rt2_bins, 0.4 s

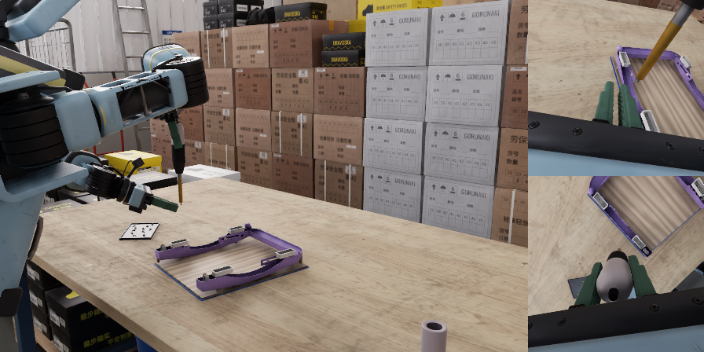R 529 52 311, 16 -13 -98, -64 -76 0, 35. L 520 86 125, 79 -45 -42, -47 -88 6, 8. Base. Camera -234 -1089 514, 67 71 -22, 72 -69 -2

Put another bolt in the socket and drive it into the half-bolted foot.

0 111 103 96 129 128 202 255 128 156 117 93 201 163 234 128 128 128
